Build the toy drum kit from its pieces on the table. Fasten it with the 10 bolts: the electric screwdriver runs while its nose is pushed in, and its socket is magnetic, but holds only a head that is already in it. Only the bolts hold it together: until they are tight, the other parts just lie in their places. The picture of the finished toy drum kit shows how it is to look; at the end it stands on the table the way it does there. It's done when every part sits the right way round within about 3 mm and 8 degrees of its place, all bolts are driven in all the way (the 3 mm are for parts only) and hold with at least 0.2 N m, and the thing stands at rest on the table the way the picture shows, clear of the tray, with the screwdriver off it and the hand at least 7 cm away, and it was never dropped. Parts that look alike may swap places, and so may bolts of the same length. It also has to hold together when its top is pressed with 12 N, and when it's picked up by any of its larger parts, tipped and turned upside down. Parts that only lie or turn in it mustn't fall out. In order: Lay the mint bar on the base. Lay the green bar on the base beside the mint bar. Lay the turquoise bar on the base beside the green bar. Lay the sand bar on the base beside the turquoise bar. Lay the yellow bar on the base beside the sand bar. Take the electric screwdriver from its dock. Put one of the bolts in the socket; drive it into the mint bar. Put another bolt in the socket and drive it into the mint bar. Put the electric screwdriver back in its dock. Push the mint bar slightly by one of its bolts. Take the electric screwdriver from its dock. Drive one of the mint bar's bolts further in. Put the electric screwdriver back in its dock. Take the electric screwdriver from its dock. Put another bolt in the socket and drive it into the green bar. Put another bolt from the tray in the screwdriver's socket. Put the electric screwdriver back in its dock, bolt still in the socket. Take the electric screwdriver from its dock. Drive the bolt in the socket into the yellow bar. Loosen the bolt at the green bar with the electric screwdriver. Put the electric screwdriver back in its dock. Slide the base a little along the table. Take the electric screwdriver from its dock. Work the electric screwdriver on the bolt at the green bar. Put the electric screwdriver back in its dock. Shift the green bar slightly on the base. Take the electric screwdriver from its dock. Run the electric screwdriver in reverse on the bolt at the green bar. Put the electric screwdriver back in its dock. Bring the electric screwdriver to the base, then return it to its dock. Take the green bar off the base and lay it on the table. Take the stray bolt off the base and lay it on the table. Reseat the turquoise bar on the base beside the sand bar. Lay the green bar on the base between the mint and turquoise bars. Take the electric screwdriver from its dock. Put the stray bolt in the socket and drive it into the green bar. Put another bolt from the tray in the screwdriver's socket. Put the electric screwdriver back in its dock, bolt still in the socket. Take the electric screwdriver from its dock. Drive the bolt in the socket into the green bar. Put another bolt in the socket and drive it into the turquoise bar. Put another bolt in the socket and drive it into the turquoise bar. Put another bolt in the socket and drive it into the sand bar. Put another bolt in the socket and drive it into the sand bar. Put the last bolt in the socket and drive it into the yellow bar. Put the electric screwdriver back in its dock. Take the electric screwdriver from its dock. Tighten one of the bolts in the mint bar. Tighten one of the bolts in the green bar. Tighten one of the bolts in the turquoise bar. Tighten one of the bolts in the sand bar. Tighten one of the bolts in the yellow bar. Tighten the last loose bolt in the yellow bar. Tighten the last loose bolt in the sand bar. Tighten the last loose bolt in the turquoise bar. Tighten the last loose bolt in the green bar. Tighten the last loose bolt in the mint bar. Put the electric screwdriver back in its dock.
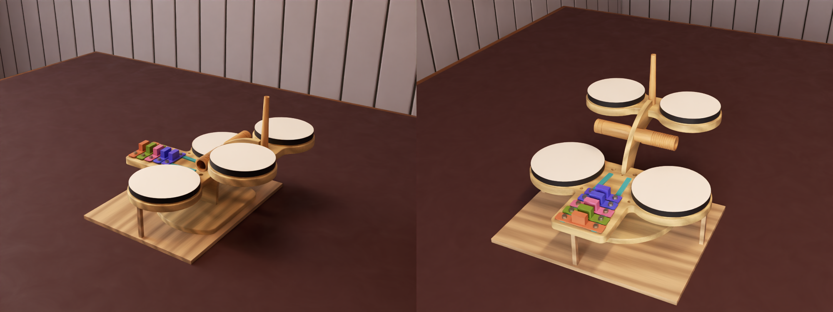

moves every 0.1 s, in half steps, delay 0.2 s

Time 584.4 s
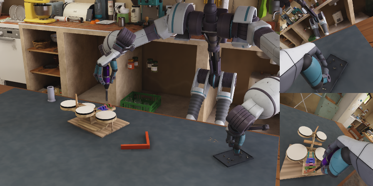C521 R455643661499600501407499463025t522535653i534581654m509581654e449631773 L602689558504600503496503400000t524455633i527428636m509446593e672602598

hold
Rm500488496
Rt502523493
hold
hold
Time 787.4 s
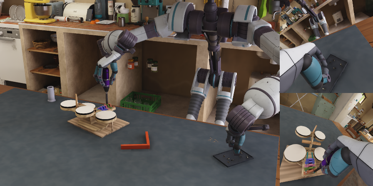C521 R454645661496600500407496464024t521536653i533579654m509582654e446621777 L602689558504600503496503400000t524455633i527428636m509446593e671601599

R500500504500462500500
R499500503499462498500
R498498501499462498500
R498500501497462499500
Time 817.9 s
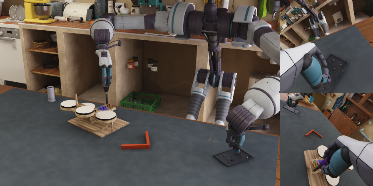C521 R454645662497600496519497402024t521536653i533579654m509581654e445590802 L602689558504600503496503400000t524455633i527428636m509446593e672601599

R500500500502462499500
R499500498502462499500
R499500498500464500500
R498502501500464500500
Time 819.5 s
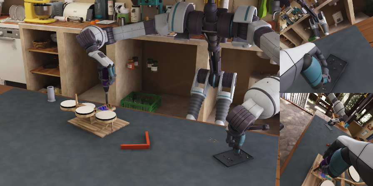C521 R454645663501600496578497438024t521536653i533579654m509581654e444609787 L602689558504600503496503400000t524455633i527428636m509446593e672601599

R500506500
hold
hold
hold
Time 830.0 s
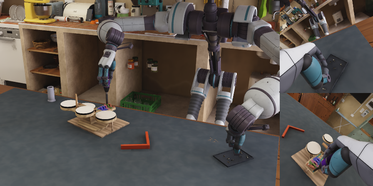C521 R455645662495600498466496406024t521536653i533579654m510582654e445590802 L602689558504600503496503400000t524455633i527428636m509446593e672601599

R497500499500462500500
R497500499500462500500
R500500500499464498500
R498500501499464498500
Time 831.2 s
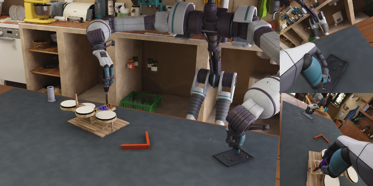C521 R454645663499600494548496412024t521536653i533579654m510582654e445596799 L602689558504600503496503400000t524455633i527428636m509446593e672601599

R498500501502462499500
R498500501500462500500
R498500501501464502500t501523493
R499500498503474501500
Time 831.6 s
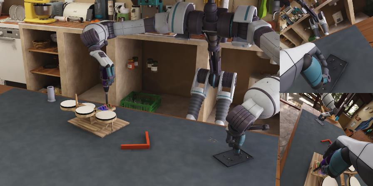C521 R454645663500600494567495426024t522536653i533579654m510582654e444604792 L602689558504600503496503400000t524455633i527428636m509446593e672601599

hold
R500500500
R501500502500500500500
hold
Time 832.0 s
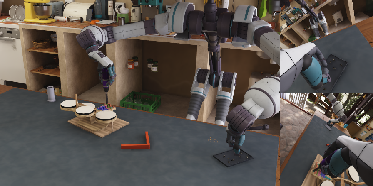C521 R454645663501600495578496437024t522536653i533579654m510582654e444608788 L602689558504600503496503400000t524455633i527428636m509446593e672601599

hold
hold
hold
hold
hold
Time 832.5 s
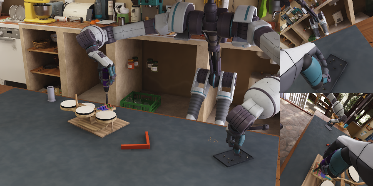C521 R454645663501600494578496437024t522536653i533579654m510582654e444608788 L602689558504600503496503400000t524455633i527428636m509446593e672601599

hold
hold
hold
Rm499486495
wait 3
R500500500500502500500
R502500499500506500500
R502498499500510500500
R501494502500510500500
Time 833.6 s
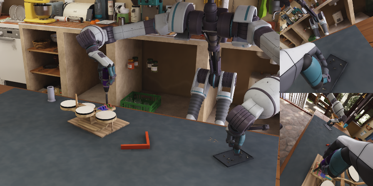C521 R454645663501600494577495436024t522536653i533579654m509582654e444608789 L602689558504600503496503400000t524455633i527428636m509446593e672601599

R500490500500508500500
R500484500500516500500t500523493
R502480496501530502500
R503478498501544502500t500522493
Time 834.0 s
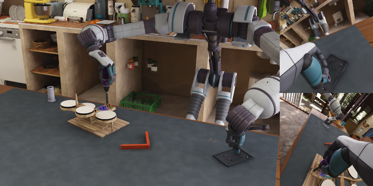C521 R454643662500600495569496427024t522536653i533579654m509582654e444605791 L602689558504600503496503400000t524455633i527428636m509446593e672601599

R506480499500552500500
R504484500500560500500
R502488499500564500500t501522493
R502490499498564501500i499494498
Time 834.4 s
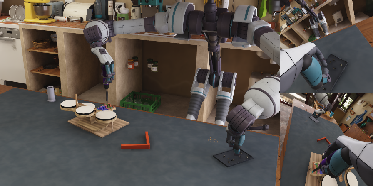C521 R455640662499600497541498409024t522536653i533579654m509582654e445596798 L602689558504600503496503400000t524455633i527428636m509446593e672601599

R501490497498564501500
R501494497498564501500
R501496497498566501500i499493498
R502498499498566501500t501523493
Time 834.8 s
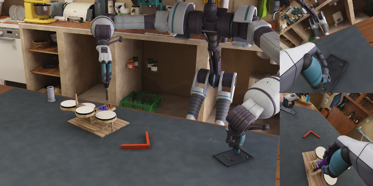C521 R455639662497600498490498401024t522536653i533579654m509582654e445589802 L602689558504600503496503400000t524455633i527428636m509446593e672601599

R501498497498564501500
R501498497499564503500
R501498497499568503500m499485494e493570443
R502498496501568502500
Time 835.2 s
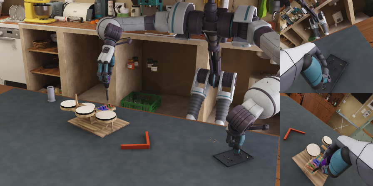C521 R455639661497600499451497413024t522536653i533579654m509582654e445596798 L602689558504600503496503400000t524455633i527428636m509446593e672601599

R501498497501564502500
R501496497501562502500
R501498497504562502500
R501498497504552502500
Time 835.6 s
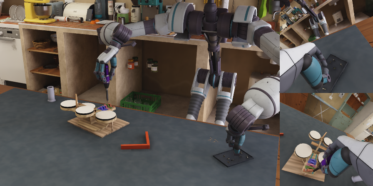C521 R455639661497600499417497444024t522536653i533579654m509582654e444611784 L602689558504600503496503400000t524455633i527428636m509446593e672601599

R501498497504536502500
R500498500503520501500
hold
R500498500501502502500
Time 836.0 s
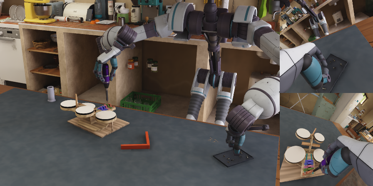C521 R455639661497600501405498469024t522536653i533579654m509582654e445620772 L602689558504600503496503400000t524455633i527428636m509446593e672601599

hold
hold
hold
hold
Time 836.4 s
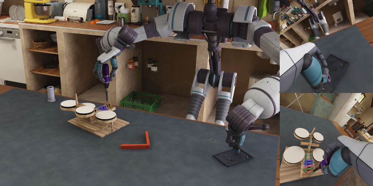C521 R455639661496600502405497470024t522536653i533579654m509582654e445620771 L602689558504600503496503400000t524455633i527428636m509446593e672601599

hold
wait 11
R501502502501500502500
R501508502
R501514502501500502500
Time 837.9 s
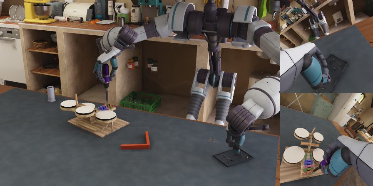C521 R455639661496600502405497470024t522536653i533579654m509582654e445620771 L602689558504600503496503400000t524455633i527428636m509446593e672601599

R501518502504500502500
R501516502
R502512499
hold
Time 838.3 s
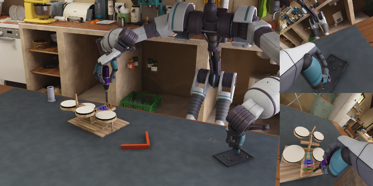C521 R455643661495600504405496470024t522536653i533579654m509582654e445621771 L602689558504600503496503400000t524455633i527428636m509446593e672601599

R500502500
hold
hold
hold
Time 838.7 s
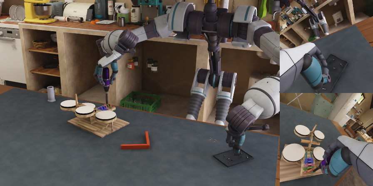C521 R455644661495600504405496470024t522536653i533579654m509582654e446622771 L602689558504600503496503400000t524455633i527428636m509446593e672601599

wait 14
R500498500
R500500500
hold
R500500500
R500500500
R500502500
hold
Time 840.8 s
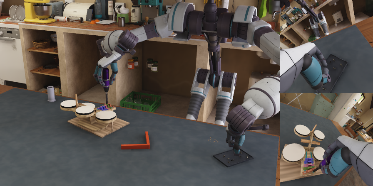C521 R454645661495600504405496470024t522536653i533579654m509582654e446622772 L602689558504600503496503400000t524455633i527428636m509446593e672601599

R500502500500494500500
R501500502500480500500
R501500502500468500500
R502500503500464500500
R500500504499462498500
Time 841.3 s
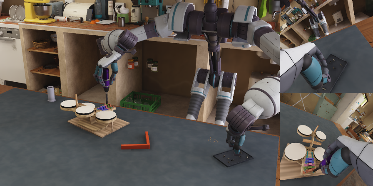C521 R455645661494600503411496455024t522536653i533579654m509582654e445619776 L602689558504600503496503400000t524455633i527428636m509446593e672601599

R499500503497462499500
R499500503497462499500
R498500501499462498500
R498500501499462498500
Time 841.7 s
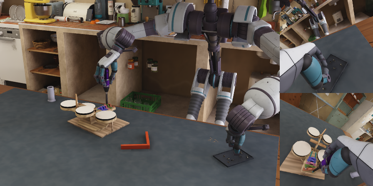C521 R455645661493600501426496433024t522536653i533579654m509582654e444611787 L602689558504600503496503400000t524455633i527428636m509446593e672601599

R500500500499464498500
R503500501499464498500
R501500502499462498500
R499500503497462499500
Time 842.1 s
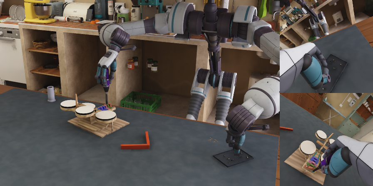C521 R455645661493600500443496418024t522536653i533579654m509582654e445602795 L602689558504600503496503400000t524455633i527428636m509446593e672601599

R499500503497462499500
R499500503499462498500
R497500502499462498500
R497500502499464498500
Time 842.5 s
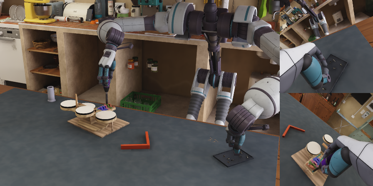C521 R455645662494600498468496405024t522536653i533579654m509582654e445593801 L602689558504600503496503400000t524455633i527428636m509446593e672601599

R498500501499464498500
R497500499500462500500
R497500499500462500500
R500500500499462498500
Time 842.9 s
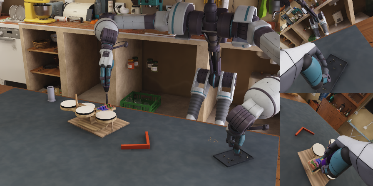C521 R455645662494600496494496400024t522536653i533579654m509582654e446588804 L602689558504600503496503400000t524455633i527428636m509446593e672601599

R500500500499464498500
R498500501500464500500
R498500501500464500500
R498500501500462500500
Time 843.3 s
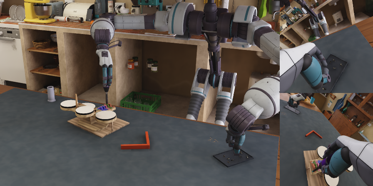C521 R455645662496600495524496403024t522536653i533579654m509582654e446590803 L602689558504600503496503400000t524455633i527428636m509446593e672601599

R497500502502462499500
R498502501502464499500
R497502499500464500500
R498500501500462500500
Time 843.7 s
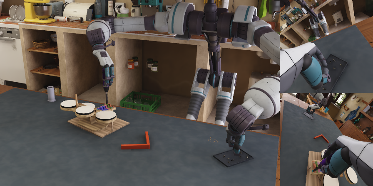C521 R454645662497600494546496411024t522536653i533579654m509582654e445596799 L602689558504600503496503400000t524455633i527428636m509446593e672601599

R498500501502462499500
R500500500502464499500
R499500498502464499500
R500500500503468501500
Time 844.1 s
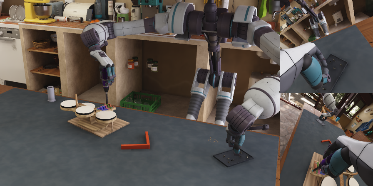C521 R454645662499600493571495429024t522536653i533579654m509582654e444604793 L602689558504600503496503400000t524455633i527428636m509446593e672601599

R500500500503482501500
R500500500
hold
hold
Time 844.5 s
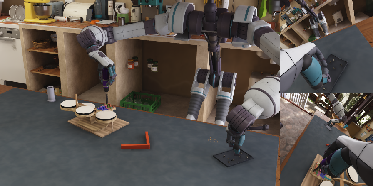C521 R454645662500600493578496438024t522536653i533579654m509582654e444609788 L602689558504600503496503400000t524455633i527428636m509446593e672601599

hold
hold
Re524592478
hold
hold
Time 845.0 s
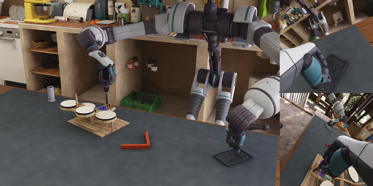C521 R454644662500600493578496438024t522536653i533579654m509582654e445614786 L602688558504600503496503400000t524455633i527428636m509446593e672601599

Rt500523493i499494499m499485494
hold
hold
hold
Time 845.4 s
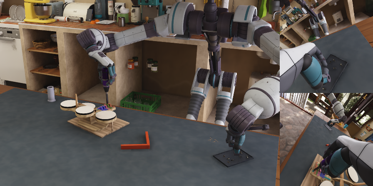C521 R454644662500600493578496438024t522536653i533579654m509581654e447620785 L602689558504600503496503400000t524455633i527428636m509446593e671601599

Rt500522493
hold
hold
Rm500486494
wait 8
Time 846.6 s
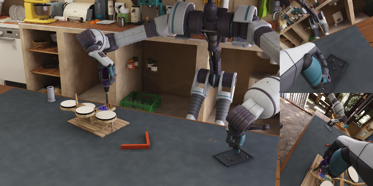C521 R454644662500600494578496438024t522536653i533579654m509581654e447620785 L602689558504600503496503400000t524455633i527428636m509446593e671601599

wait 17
Rm500486495
hold
hold
hold
Rm499487495
Rt500521493
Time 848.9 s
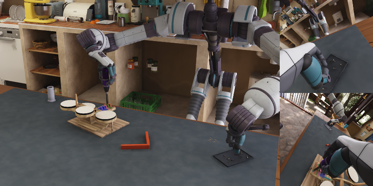C521 R454644663500600494578496438024t522536653i533579654m509581654e447620785 L602689558504600503496503400000t524455633i527428636m509446593e671601599

R500500500
R500498500
R499492498t500522493
R499484498
R500478500500504500500
R500474500500510500500i499494498m499486494
R499478498501522502500
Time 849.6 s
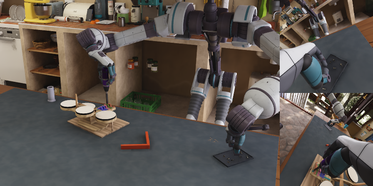C521 R454643662500600494578496438024t521536653i533579655m509582654e447620784 L602689558504600503496503400000t524455633i527428636m509446593e671601599

R497482495499536503500
R499488494498546501500
R500490493500552500500
R501492494500554500500t501523493
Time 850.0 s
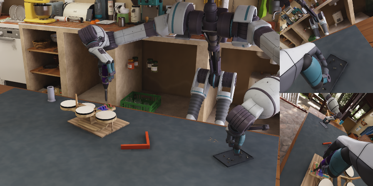C521 R453639661498600494564497424024t521536653i533579654m509582654e446615790 L602689558504600503496503400000t524455633i527428636m509446593e671601599

R501494497498554501500
R502496499498552501500
R502498499498550501500
R502498496498550501500
